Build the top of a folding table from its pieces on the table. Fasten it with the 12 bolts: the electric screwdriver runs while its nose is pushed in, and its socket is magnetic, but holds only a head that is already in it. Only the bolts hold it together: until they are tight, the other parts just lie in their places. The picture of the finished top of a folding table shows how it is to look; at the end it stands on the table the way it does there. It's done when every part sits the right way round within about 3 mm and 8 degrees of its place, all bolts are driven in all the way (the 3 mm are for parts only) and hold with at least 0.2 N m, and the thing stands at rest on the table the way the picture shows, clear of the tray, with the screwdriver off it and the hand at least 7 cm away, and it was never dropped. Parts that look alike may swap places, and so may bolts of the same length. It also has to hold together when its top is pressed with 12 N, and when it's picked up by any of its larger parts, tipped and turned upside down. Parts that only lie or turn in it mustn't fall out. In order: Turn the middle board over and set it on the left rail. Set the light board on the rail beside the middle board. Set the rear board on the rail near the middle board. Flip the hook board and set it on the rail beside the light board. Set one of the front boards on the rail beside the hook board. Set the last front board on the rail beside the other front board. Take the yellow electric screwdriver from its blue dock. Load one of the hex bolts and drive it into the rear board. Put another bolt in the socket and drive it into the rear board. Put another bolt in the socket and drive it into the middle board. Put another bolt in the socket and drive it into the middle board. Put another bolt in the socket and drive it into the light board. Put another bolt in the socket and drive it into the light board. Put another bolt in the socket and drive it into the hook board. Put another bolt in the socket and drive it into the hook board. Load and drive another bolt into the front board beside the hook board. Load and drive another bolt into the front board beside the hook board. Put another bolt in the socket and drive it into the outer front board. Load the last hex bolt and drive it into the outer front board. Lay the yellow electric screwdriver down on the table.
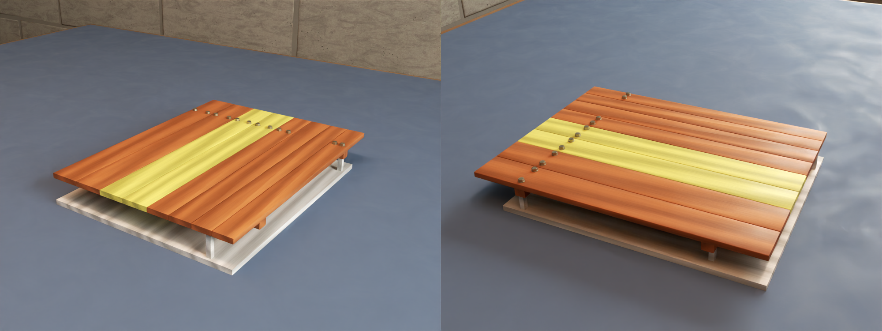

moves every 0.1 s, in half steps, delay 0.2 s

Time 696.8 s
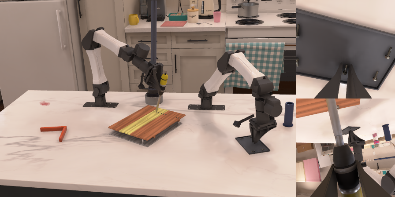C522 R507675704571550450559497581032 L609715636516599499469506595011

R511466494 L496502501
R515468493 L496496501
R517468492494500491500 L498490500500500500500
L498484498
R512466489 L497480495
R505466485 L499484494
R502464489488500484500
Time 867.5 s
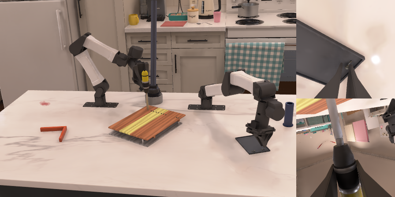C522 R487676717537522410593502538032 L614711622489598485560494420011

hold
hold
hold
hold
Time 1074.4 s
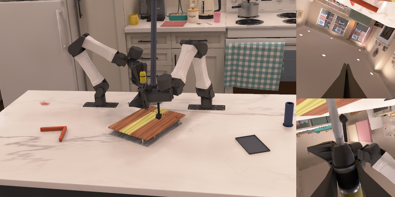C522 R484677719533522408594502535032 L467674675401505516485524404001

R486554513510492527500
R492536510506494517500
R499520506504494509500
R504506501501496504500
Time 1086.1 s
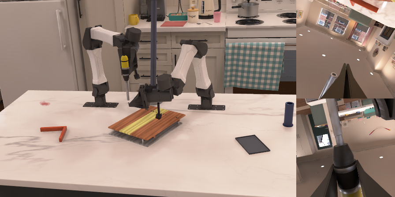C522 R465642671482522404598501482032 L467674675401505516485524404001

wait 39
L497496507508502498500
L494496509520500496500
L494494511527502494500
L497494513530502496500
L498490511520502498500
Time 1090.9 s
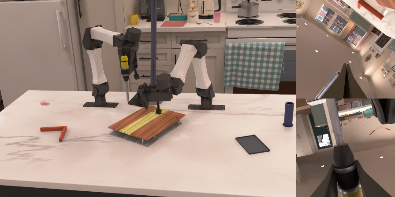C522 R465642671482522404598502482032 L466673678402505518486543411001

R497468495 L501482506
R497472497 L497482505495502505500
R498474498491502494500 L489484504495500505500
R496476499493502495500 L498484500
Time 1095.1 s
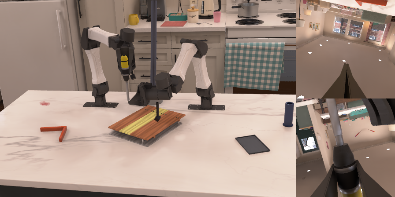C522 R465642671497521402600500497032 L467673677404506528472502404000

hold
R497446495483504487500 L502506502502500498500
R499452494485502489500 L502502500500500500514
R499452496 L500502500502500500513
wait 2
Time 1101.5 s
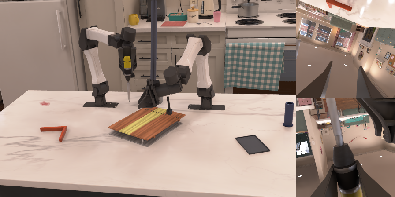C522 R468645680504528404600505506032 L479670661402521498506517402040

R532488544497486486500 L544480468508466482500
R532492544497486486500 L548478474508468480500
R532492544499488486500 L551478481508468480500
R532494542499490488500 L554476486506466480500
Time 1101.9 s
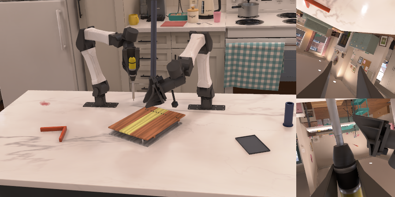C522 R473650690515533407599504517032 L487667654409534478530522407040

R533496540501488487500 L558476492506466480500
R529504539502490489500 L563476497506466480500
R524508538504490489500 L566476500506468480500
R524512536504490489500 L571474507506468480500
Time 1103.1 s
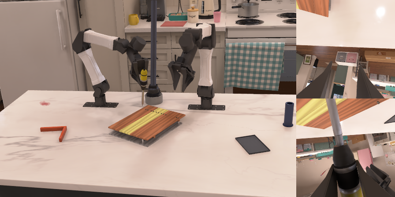C522 R484672713532552421593500538032 L527654658461571441586506449040

hold
hold
hold
L504496501
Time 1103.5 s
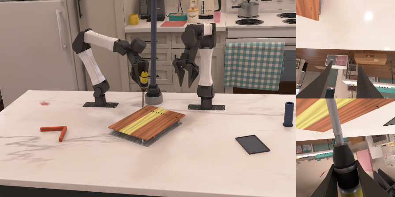C522 R484673714533552421592500538032 L532652660468574440589502455040

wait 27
R512468487
R511476485491504488500
R511480485
R511480485
R511478485492502490500
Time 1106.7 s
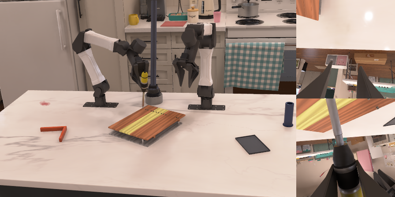C522 R484674714532552421593500538032 L532652660468573440589502455040

R510476488
R509480492494502491500
R511482496
R512482498
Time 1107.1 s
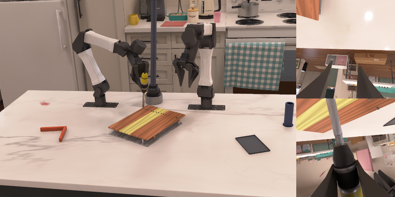C522 R484675713533552421593499538032 L532652660468573440589502455040

R509484496494502493500
R505484495
R499480494
R499480496
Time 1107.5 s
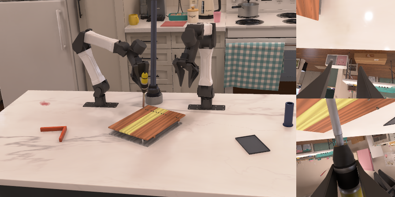C522 R484675714533551421593500538032 L532652660468573440589502455040

R504480499
R508480498
hold
hold
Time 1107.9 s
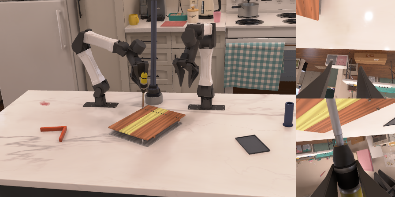C522 R483675714533552421592500538032 L532652660468573440589502455040

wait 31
R506480491
R505482485
R505482487
R506482491494502493500
R509480496
R512478498
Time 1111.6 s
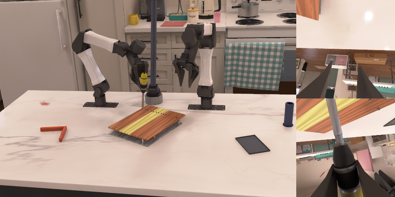C522 R483675713533552421592499538032 L532652660468573440589502455040

R507474505486502491500
R501470512476502485500
R494468520472502482500
R493468524469502480500
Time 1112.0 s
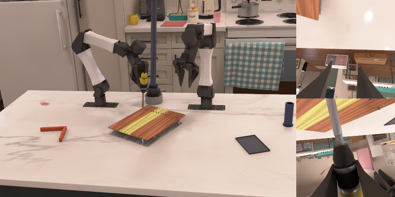C522 R483675714532550420593500538032 L532652660468573440589502455040

R494472528467502480500
R496476528468500482500
R498480519474500485500
R500480510483502487500
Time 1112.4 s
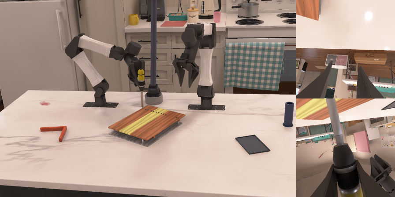C522 R481674721536531412593500538032 L532652660468573440589502455040

hold
R502478500
hold
hold
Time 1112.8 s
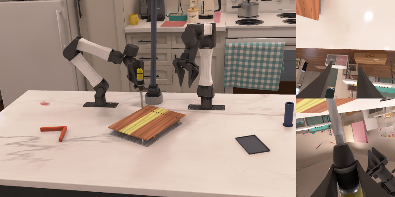C522 R480674723537523410592501538032 L532652660468573440589502455040

hold
hold
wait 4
R503480497
R503482497496502493500
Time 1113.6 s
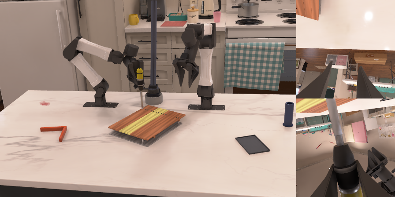C522 R480674723537523410592501538032 L532652660468573440589502455040

R502488498497502495500
R500502502498500500500
R497518505502498508500
R489536506503498516500
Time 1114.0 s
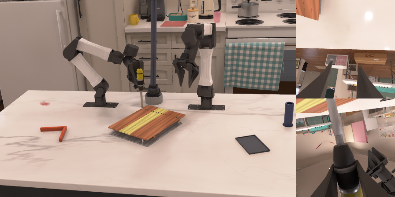C522 R480675723537523410592502538032 L532652660468573440589502455040

R480556510507496525500
R472576512509494535500
R465594518513492542500
R458610523515490550500
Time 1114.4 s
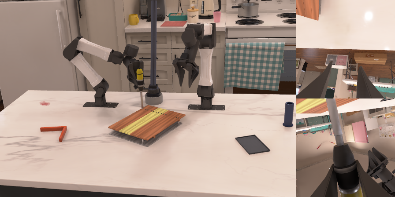C522 R480675723537523410592502539032 L532652660468573440589502455040

R451622527518490557500
R451622527518490557500
hold
R453620528
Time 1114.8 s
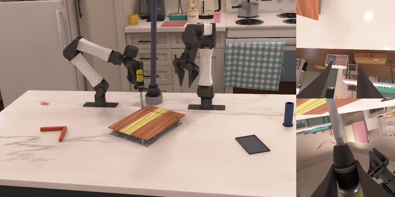C522 R480677723536523410592503538032 L532652660468573440589502455040

hold
hold
R453618530
hold
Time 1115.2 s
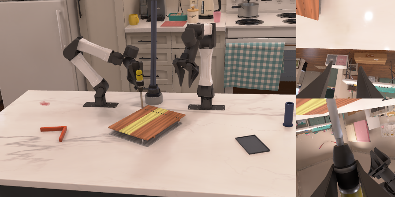C522 R480677723536523409593503537032 L532652660468573440589502455040

hold
R455620528
hold
hold
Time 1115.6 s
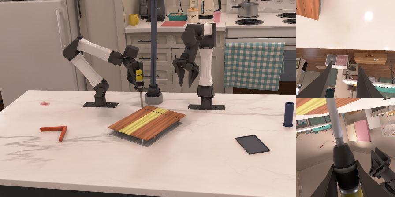C522 R479677723535523409593503537032 L532652660468573440589502455040

R455618530
hold
R455618530
hold
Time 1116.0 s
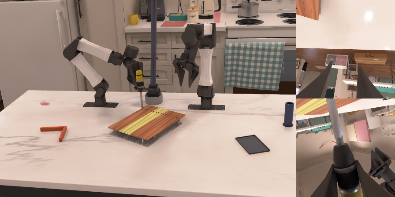C522 R479677723535523409593503537032 L532652660468573440589502455040

hold
R455618530521484559500
hold
hold
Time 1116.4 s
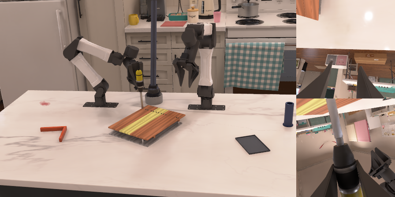C522 R479677723535523409593503537032 L532652660468573440589502455040

hold
hold
R455618530
hold
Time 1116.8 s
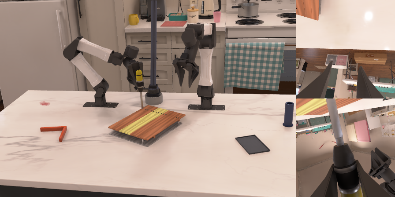C522 R479677723535523409593503537032 L532652660468573440589502455040

R453620530
hold
hold
hold
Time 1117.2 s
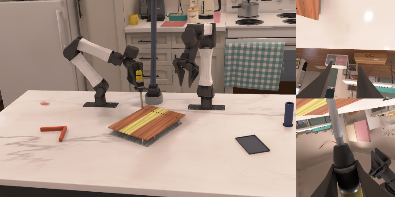C522 R479677723535523409593502537032 L532652660468573440589502455040

hold
hold
hold
hold
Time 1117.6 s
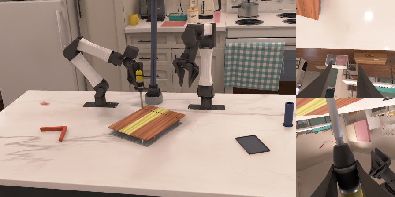C522 R479677723535523409593503537032 L532652660468573440589502455040

hold
hold
hold
R455620530
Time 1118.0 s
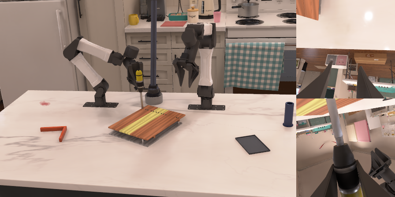C522 R479677723535523409593503537032 L532652660468573440589502455040

hold
hold
hold
R453618528
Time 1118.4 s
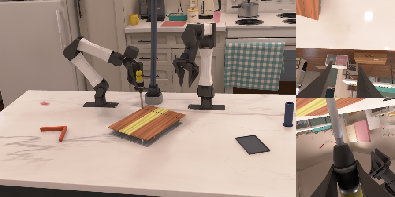C522 R479678723535523409593503537032 L532652660468573440589502455040

R455616528
R462604524517486552500
R470586521513488542500
R477572519512490536500
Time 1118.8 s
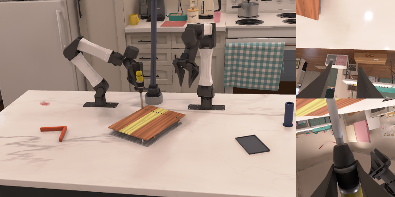C522 R479678723535523409593503537032 L532652660468573440589502455040

R483558514510492529500
R488542511507494521500
R495526507503494514500
R501512504501496506500
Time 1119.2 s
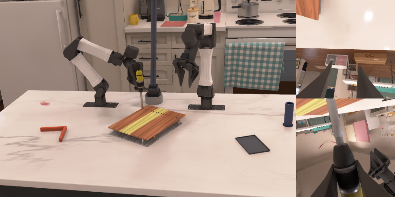C522 R480676723536522409593501537032 L532652660468573440589502455040

R507500503500496500500
R506500501
R507498503
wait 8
R506496499502498500500
R507494494506500499500
R507492486513500501500
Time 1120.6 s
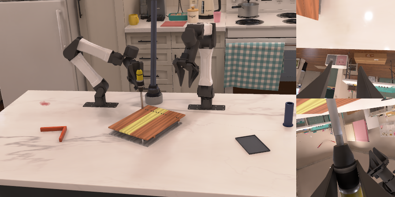C522 R480676723536522409593501537032 L532652660468573440589502455040

R511492477521500504500
R514492470528502504500
R515492466530502506500
R519492463531502504500
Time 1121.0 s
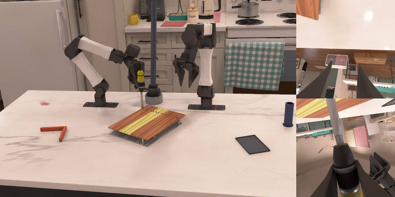C522 R481676720535531411593501537032 L532652660468573440589502455040

R521490463529502502500
R523488462524502499500
R525484464522500497500
R524476466513500493500
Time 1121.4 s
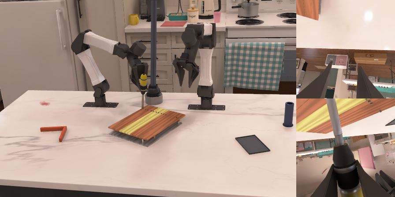C522 R483678714530552420593500536032 L532652660468573440589502455040

R525466474501502487500
R524456479492502483500
R524450480488502482500
R521454481
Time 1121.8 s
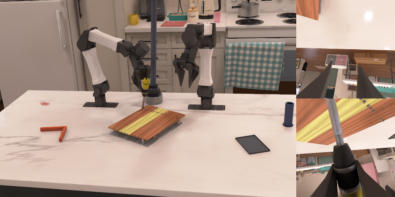C522 R484679710528564428593499535032 L532652660468573440589502455040

R515460483489502486500
hold
hold
hold
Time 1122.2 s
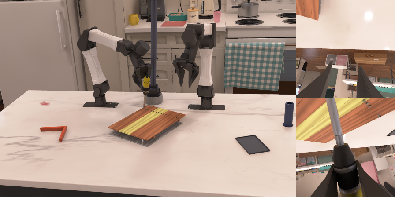C522 R486677710530563428593497536032 L532652660468573440589502455040

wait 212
R513462485
R514456487
R505452485492500491500
R484452475496498499500
R464462467499494506500
R441482463503492514500
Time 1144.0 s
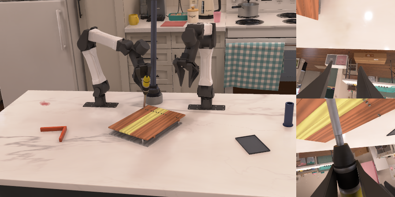C522 R486676710530563428593497536032 L532652660468573440589502455040

R425498465508490517500
R420506470510488516500
R419512474514486516500
R419522483515486515500
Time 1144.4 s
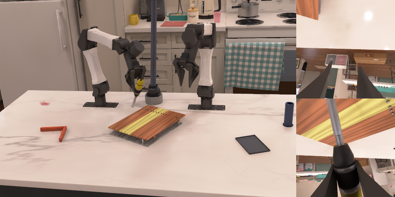C522 R473678705524574437590507542032 L532652660468573440589502455040

R418530489518488517500
R416536499522488516500
R415536506524488515500
R412534510524488515500
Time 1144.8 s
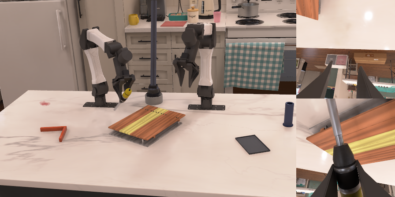C522 R455686704517586452585512552032 L532652660468573440589502455040

R411532515524488517500
R404532520526490517500
R401530525528490518500
R402528529528488518500
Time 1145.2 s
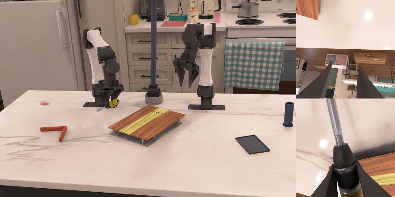C522 R439693707509595470579511560032 L532652660468573440589502455040

R403524535530488516500
R402520541532488514500
R403516545532488514500
R413518545531490512500
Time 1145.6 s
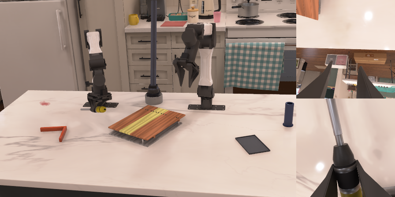C522 R418701715497600494573506568032 L532652660468573440589502455040

R431522539526492509500
R456528524517494504500
R476530513509496504500
R489524506505498503500
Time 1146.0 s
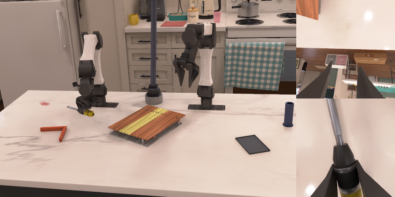C522 R402706723490599514568496573032 L532652660468573440589502455040

R493514504
hold
hold
hold
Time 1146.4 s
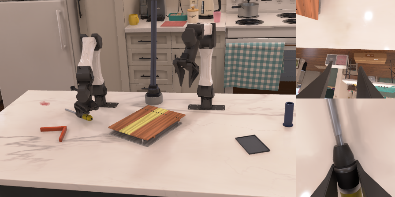C522 R400711724490598518567493574032 L532652660468573440589502455040

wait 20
R495500503
R497504503
R495508503
R494510501
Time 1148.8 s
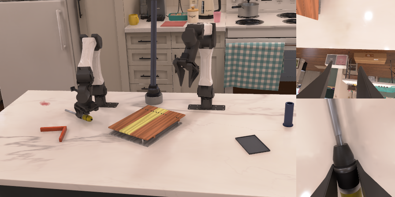C522 R400712724490598518567494574032 L532652660468573440589502455040

R496508499
R494502501503500503500
hold
R494502501
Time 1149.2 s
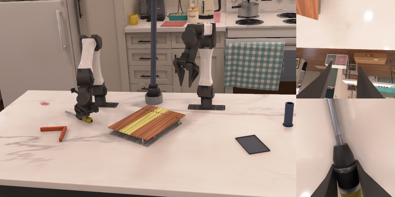C522 R400714724490598518567494574032 L532652660468573440589502455040

hold
R496502501
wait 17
R496502501501500504514
R496504501
R497506503502500502495
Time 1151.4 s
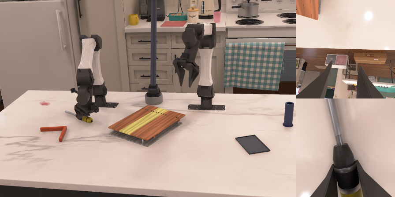C522 R400714724490598518567493574036 L532652660468573440589502455040

R498506502
R502506500500498502511
R500504502500500502500
hold
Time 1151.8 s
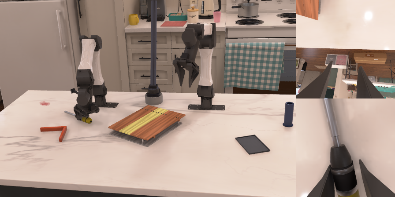C522 R400715724489598518567493574041 L532652660468573440589502455040

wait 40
R498494500
R498482500500500500500
R498462498
R491446494500500500500
